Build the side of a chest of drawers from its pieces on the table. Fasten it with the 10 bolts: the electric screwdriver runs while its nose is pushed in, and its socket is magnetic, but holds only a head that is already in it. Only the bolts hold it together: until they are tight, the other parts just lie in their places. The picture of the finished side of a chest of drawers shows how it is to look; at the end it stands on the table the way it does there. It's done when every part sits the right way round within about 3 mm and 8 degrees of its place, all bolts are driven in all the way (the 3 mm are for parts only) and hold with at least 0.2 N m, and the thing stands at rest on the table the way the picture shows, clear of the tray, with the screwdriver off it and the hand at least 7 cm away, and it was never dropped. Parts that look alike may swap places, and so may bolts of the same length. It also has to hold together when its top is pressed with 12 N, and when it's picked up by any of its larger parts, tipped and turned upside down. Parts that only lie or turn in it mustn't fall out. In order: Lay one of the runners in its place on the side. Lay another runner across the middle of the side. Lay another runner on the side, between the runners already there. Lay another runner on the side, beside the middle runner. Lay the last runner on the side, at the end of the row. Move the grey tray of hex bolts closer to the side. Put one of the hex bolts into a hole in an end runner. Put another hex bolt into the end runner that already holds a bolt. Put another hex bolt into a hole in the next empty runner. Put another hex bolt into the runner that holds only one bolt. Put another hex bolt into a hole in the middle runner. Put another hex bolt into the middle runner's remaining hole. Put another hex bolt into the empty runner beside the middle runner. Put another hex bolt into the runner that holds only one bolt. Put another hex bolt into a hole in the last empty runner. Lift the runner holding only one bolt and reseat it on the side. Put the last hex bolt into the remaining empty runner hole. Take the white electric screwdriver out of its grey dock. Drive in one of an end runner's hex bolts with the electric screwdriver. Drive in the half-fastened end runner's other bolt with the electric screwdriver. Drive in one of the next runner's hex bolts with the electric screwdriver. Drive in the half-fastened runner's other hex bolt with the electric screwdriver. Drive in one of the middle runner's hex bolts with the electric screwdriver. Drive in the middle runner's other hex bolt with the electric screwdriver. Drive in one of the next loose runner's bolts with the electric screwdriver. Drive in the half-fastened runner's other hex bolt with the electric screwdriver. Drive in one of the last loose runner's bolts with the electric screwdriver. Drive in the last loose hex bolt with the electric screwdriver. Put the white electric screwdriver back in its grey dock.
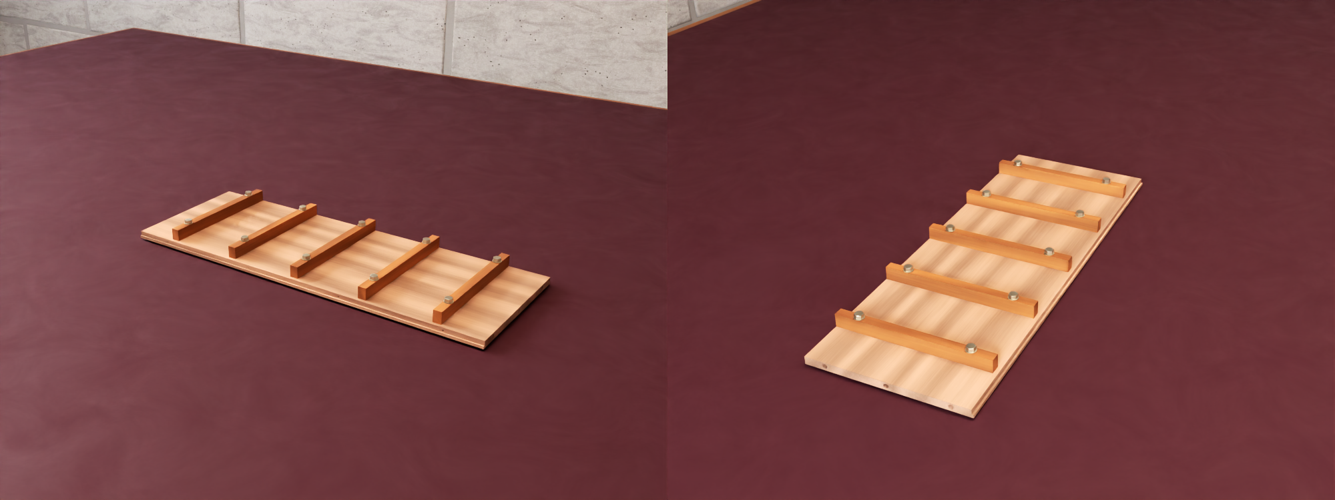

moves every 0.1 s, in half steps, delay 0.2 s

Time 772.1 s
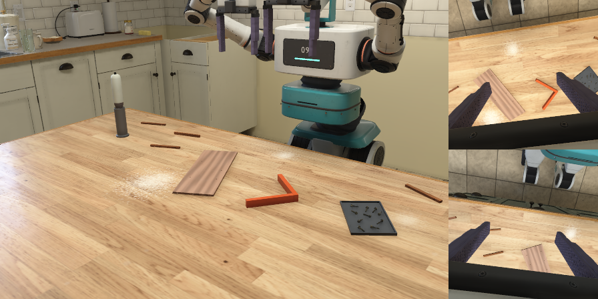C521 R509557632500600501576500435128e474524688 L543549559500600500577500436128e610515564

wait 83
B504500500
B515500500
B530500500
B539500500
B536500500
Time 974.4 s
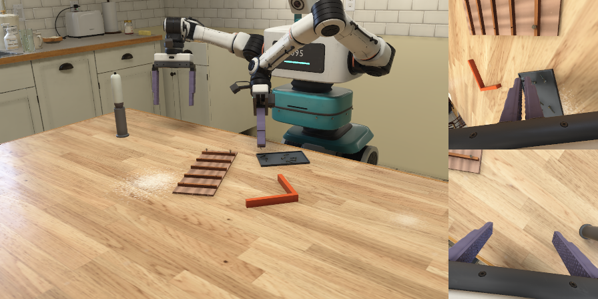C521 R453600630495597476403500523117e461545719 L523618565496576435500565576006e570525564

L456498493507454544500
L458498491507454544500
L460498493507456544500
L460500493507454542500e492508506
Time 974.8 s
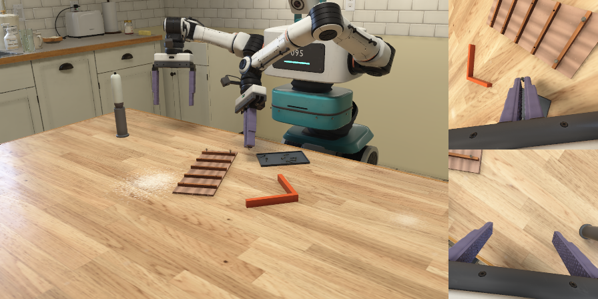C521 R453600630495597476403500523117e461545719 L514617564493577437452553570006e568528564

L458500493507454542500
L460500493509456540500
L464502493509458538500
L468508493507464532500
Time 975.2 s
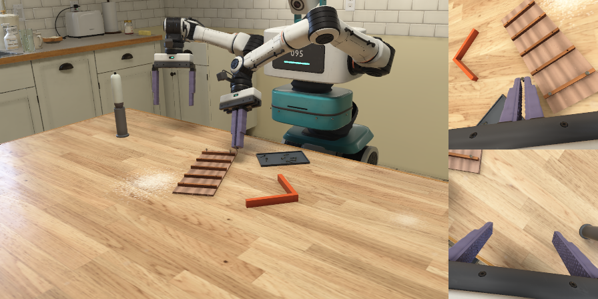C521 R453600630495597476403500523117e461545719 L505617562490578438417528549006e566530564

L474514495505472526500
L482516498504482518500
L490518498502490510500
L496514500500494504500
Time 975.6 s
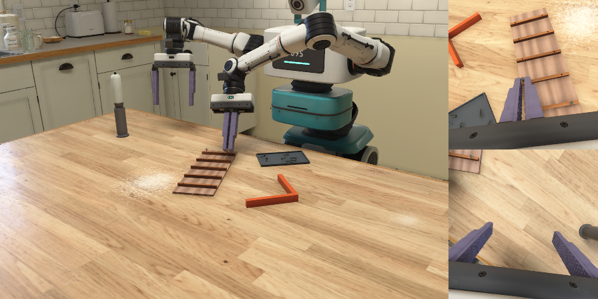C521 R453600630495597476403500523117e461545719 L498619561487579439404505526006e564534564

L498510500
L500506500
hold
hold
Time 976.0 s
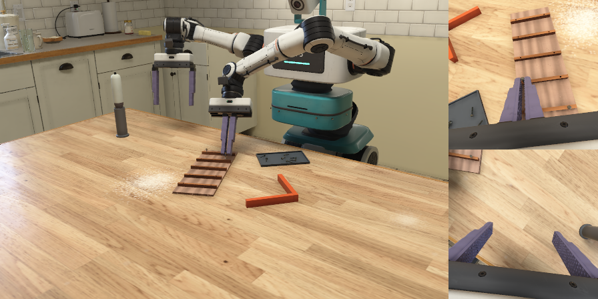C521 R453600630495597476403500523117e461545719 L497622561487578439403502523006e563536565

L500500500
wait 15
L500502500
L500504500
L500506500
L500506500
L500504500
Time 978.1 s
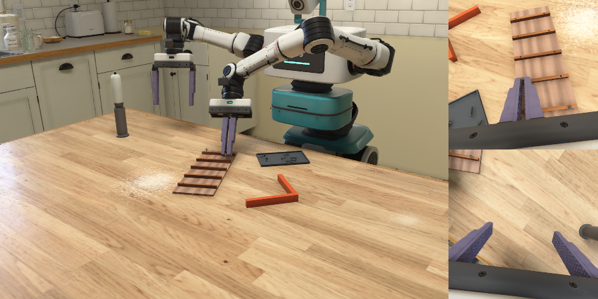C521 R453600630495597476403500523117e461545719 L497623561487578439403502523006e563537565

L500504500
hold
hold
hold
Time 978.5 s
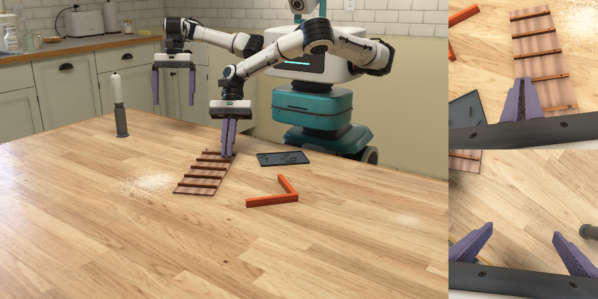C521 R453600630495597476403500523117e461545719 L497624561487578439403502523006e562537565

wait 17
L500504500
L500506500
L500508500
L500508500
L500506500
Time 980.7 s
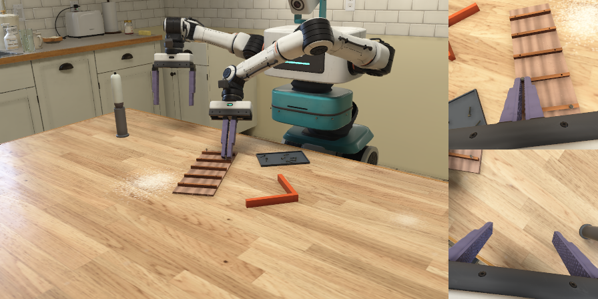C521 R453600630495597476403500523117e461545719 L497625561487578439403502523006e562538565

L500504500
L500502500502500500500
hold
hold
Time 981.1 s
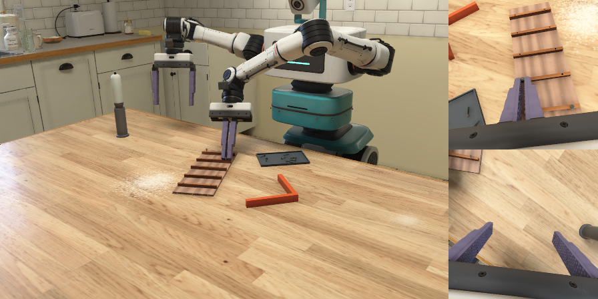C521 R453600630495597476403500523117e461545719 L497626560487578439403502523006e562538565

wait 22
L500502500500500500514
L500502500500500500506
hold
hold
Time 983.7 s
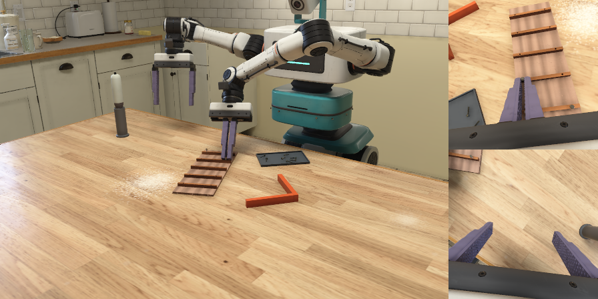C521 R453600630495597476403500523117e461545719 L497626560487578439403502523006e562538565

hold
hold
hold
L500498502
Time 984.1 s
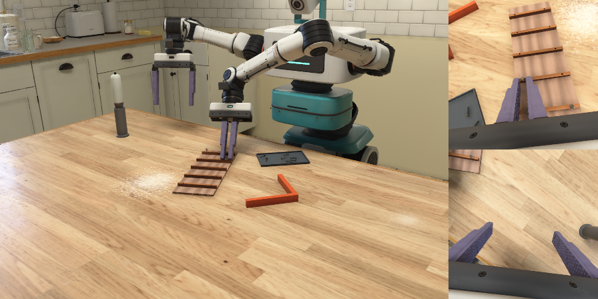C521 R453600630495597476403500523117e461545719 L497626561487579439403502523012e562538565

L502492504
L504484506
L510478508
L524476509496498502500
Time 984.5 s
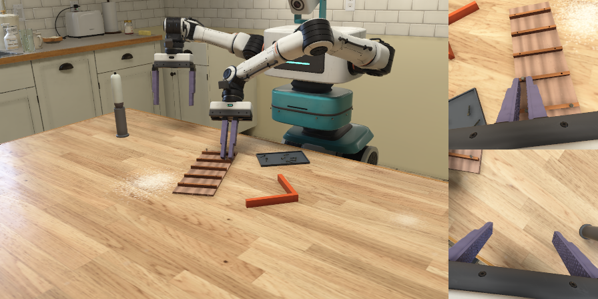C521 R453600630495597476403500523117e461545719 L498625561487579440403502523012e562538565

L540476507492496502503
L558482504490496502500
L572490502490494504500
L580498498488494504500e514474496
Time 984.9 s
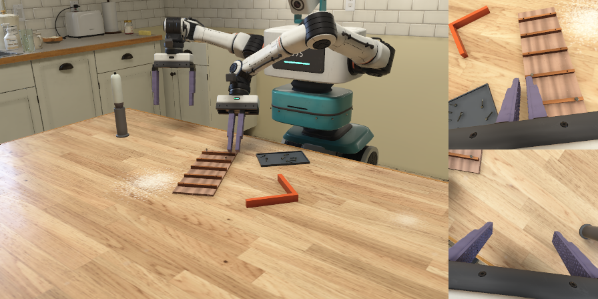C521 R453600630495597476403500523117e461545719 L504620563487576436402501521012e564533565

L580504496488494502496
L568510498488494502500
L550518499492494502500
L532520499494496500506
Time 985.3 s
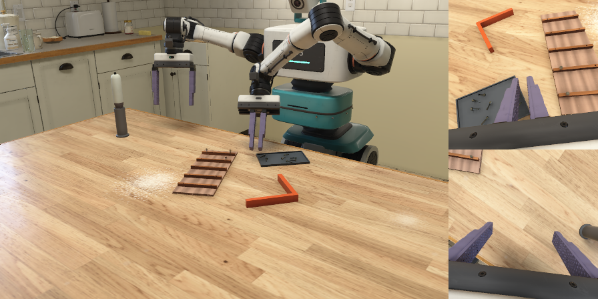C521 R453600630495597476403500523117e461544719 L522620563487570429402500518015e568528563

L518520500
L508514502
L502510500
hold
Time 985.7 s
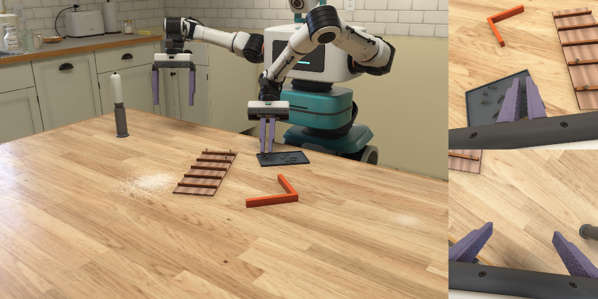C521 R453600630495597476403500523117e461544719 L528624563488567427401500516011e567530564

L500502500
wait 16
L500502500
L500506500
L502508500
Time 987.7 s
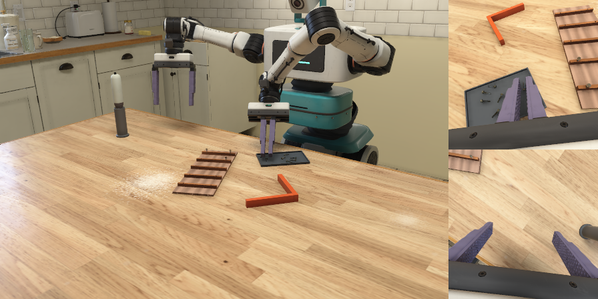C521 R453600630495597476403500523117e461544719 L528625563489567427401500516011e566530564

L502508500
L500506500
L498504500
hold
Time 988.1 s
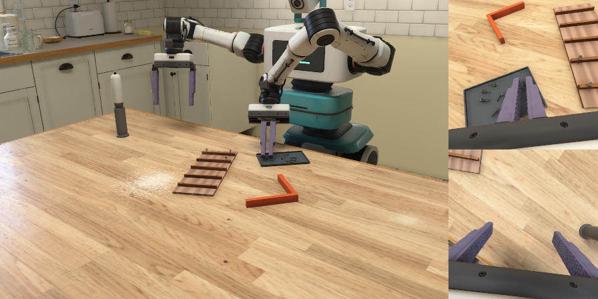C521 R453600630495597476403500523117e461544719 L528626563489567427401500516011e566531564

hold
L500500500500500500495
hold
hold
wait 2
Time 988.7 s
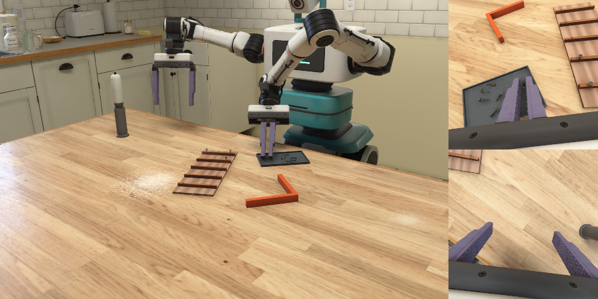C521 R453600630495597476403500523117e461544719 L528627563489567427401500516011e565532564

hold
hold
L500502500500500500497
L500502500500500500504
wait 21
L500500500
L500498500
L500492500
L500484500
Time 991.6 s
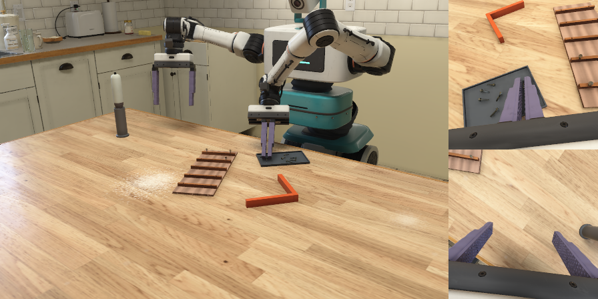C521 R453600630495597476403500523117e461544719 L528627563489567427401500516006e565532564

L498478502500502498500
L494474502500508492500
L490474500498516484500
L482480500499524476500
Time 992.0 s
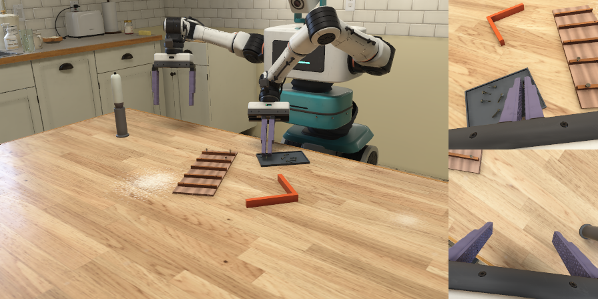C521 R453600630495597476403500523117e461544719 L528624563488567427401501516006e567530564

L476486501499532470500
L472492501497538464500
L470496501497544460500
L468500501497546458500
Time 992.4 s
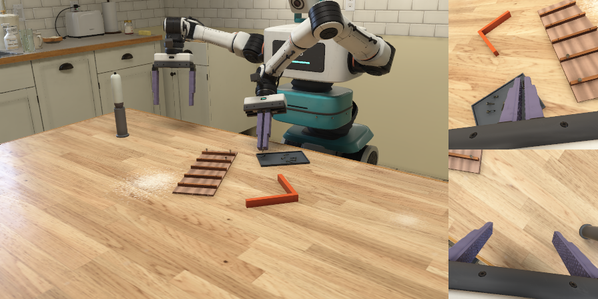C521 R453600630495597476403500523117e461544719 L524619563488569429408518534006e568526564

L468500501497548460500e500492510
L468498501495548460500
L468496501495548460500
L470498501495548460500
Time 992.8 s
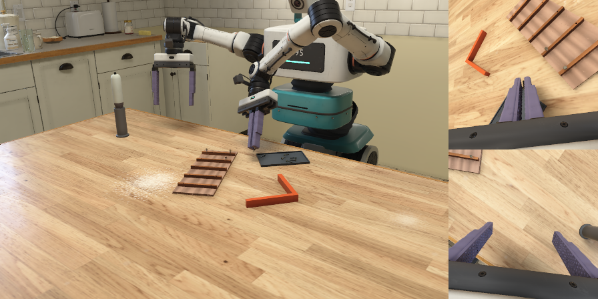C521 R453600630495597477403500523117e461544719 L517618564485571431434545561006e568525566

L470500501495550460500
L468500501495550460500
L468500501495550462500
L470500503495550462500
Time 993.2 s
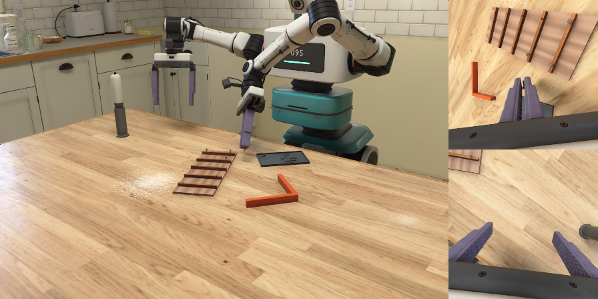C521 R453600630495597476403500523117e461544719 L510618564483573434477562575006e567525567

L470498503493550462500
L468498501493550464500
L468498501493552464500
L468500503493552464500
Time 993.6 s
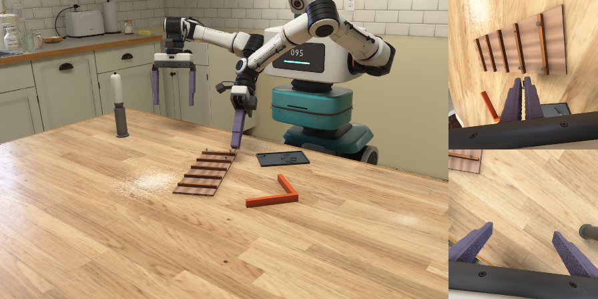C521 R453600630495597476403500523117e461544719 L503618564481576438525565571006e566526568

L470500503493552466500
L470500501493552466500
L470498499491552466500
L468498501491552466500
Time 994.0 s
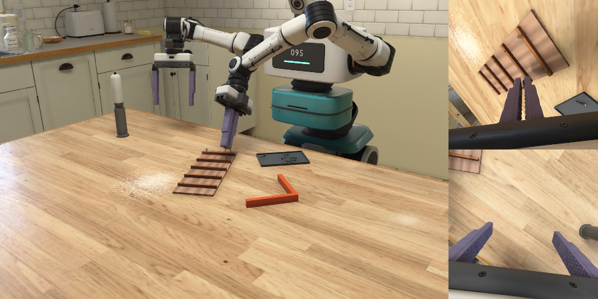C521 R453600630495597476403500523117e461544719 L496617565479578441567555549006e565527568

L468498503491554468500
L470498503491554468500
L470500501489554468500
L470502501489552470500
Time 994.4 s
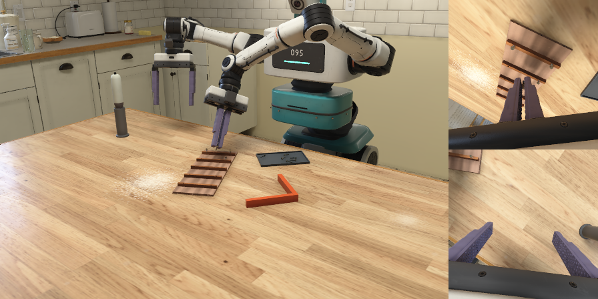C521 R453600630495597476403500523117e461544719 L489617565477580445592536514006e563529569

L470502501491550472500
L474506501493542478500
L480512501492534482500
L486516500494524488500
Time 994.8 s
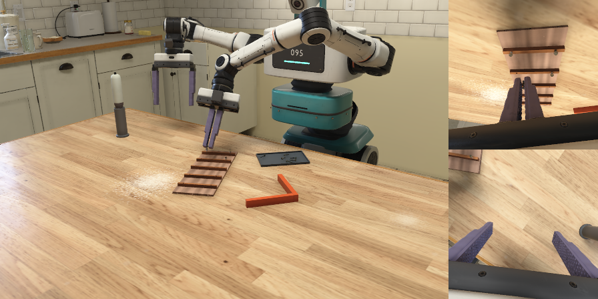C521 R453600630495597476403500523117e461544719 L482617565475582448596513473006e561531570

L492518500496514492500
L496516500498508496500
L498512500
L500506500
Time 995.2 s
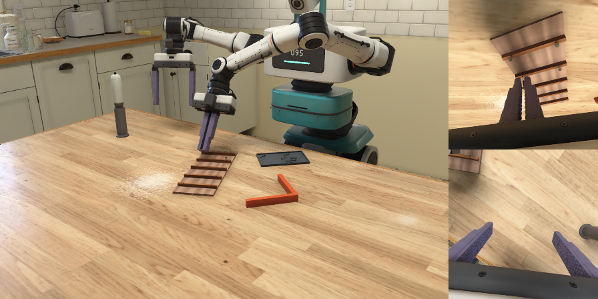C521 R453600630495597476403500523117e461544719 L479621565474582450589501455006e560534570

hold
hold
hold
hold
hold
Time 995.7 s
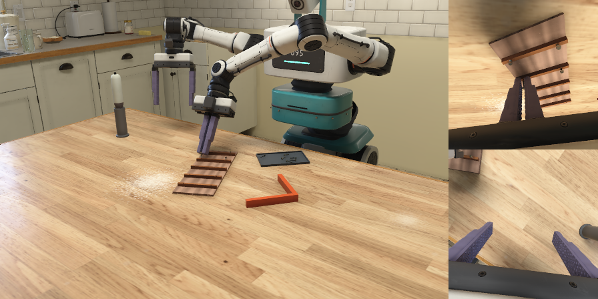C521 R453600630495597476403500523117e461544719 L479622565473582450589501454006e559535570

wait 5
L500502500
L500504500
L500506500
L500506500
L500504500
L500504500
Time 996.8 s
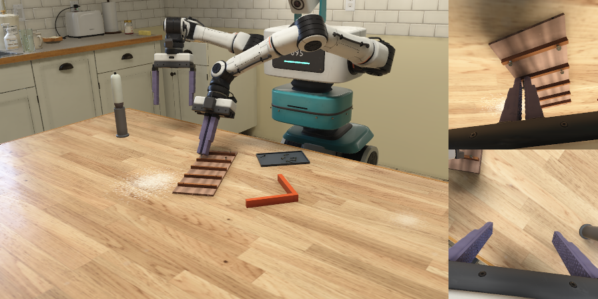C521 R453600630495597476403500523117e461544719 L479623565473582450589501454006e559536570

hold
hold
hold
hold
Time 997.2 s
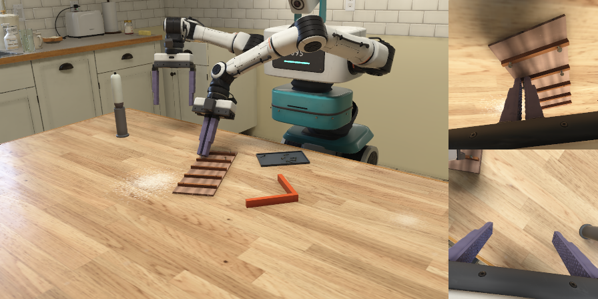C521 R453600630495597476403500523117e461544719 L479624565473582450589501454006e559536570

hold
hold
hold
hold
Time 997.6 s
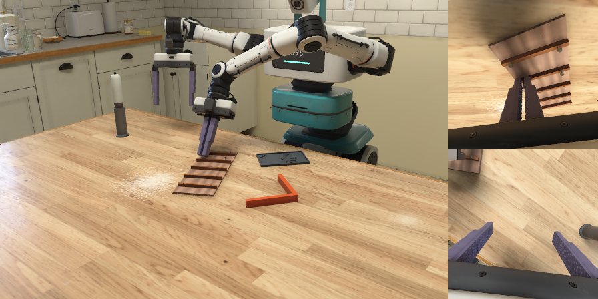C521 R453600630495597476403500523117e461544719 L479624565473582450589501454006e559536570

hold
hold
hold
L500502498
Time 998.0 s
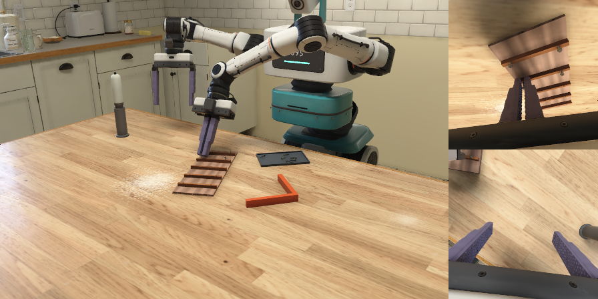C521 R453600630495597476403500523117e461544719 L479624565473582450589501454006e559536570

L500504498
L500504500
L500504500
L500504500
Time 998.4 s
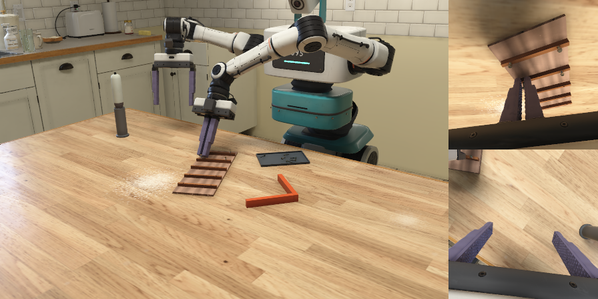C521 R453600630495597476403500523117e461544719 L479624565473582450589501454006e559536570

hold
L502502500
hold
hold
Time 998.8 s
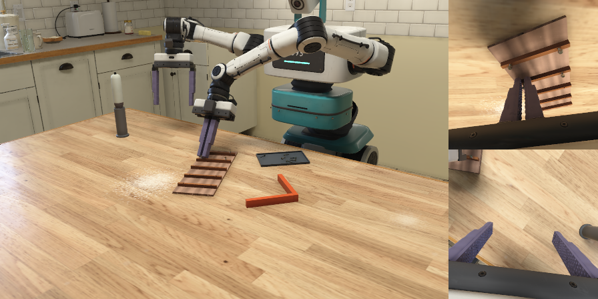C521 R453600630495597476403500523117e461544719 L479625565473582450589501454006e559537570

hold
hold
hold
hold
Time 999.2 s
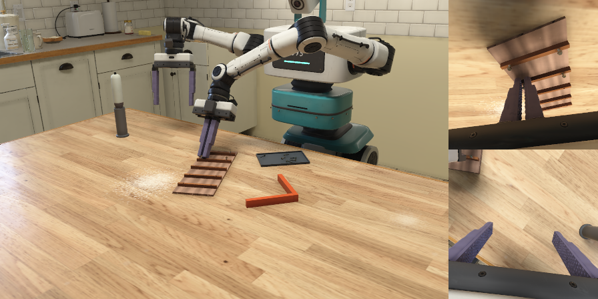C521 R453600630495597476403500523117e461544719 L479625565473582450589501454006e559537570

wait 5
L498500500
hold
hold
hold
hold
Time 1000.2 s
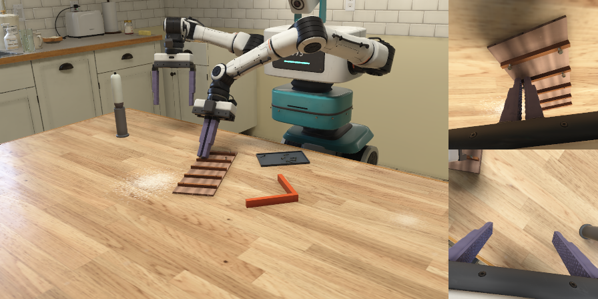C521 R453600630495597476403500523117e461544719 L479625565474582450589501454006e559537570

hold
hold
hold
hold
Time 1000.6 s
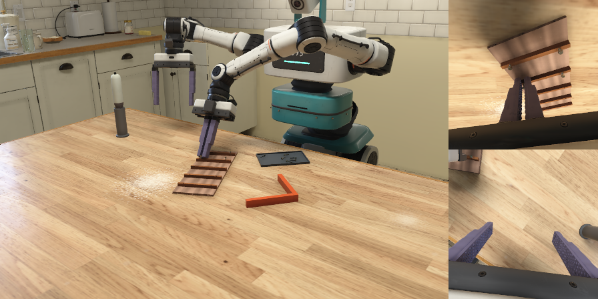C521 R453600630495597476403500523117e461544719 L479625565473582450589501454006e559537570

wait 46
L500500500500500500514
L500500500500500500506
hold
hold
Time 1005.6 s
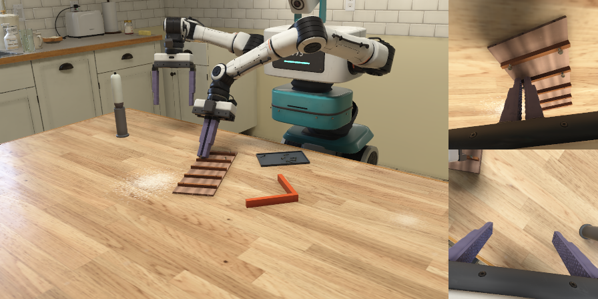C521 R453600630495597476403500523117e461544719 L479625565473582450589501454006e559537570

L502498500
L502494502
L502488504
L508482506
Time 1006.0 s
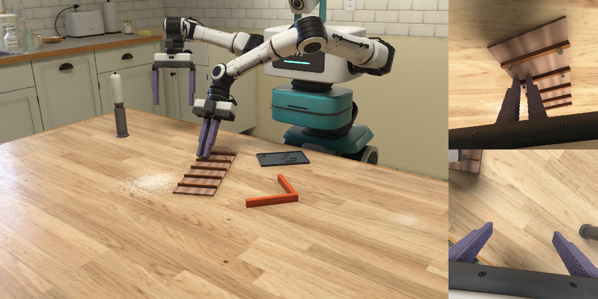C521 R453600630495597476403500523117e461544719 L479625565473582450589501454012e559537570

L518478508502504498500
L532476509502508496500
L550480509502514496503
L568488510504520496500
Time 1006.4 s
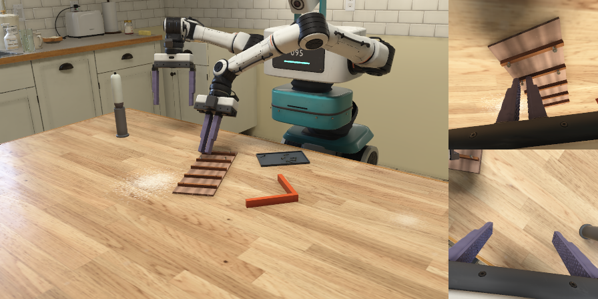C521 R453600630495597476403500523117e461544719 L481621566473583451588501453012e561534569

L584494508506524494500
L594500507506528492500
L600506507506530492496
L598510507506528494500
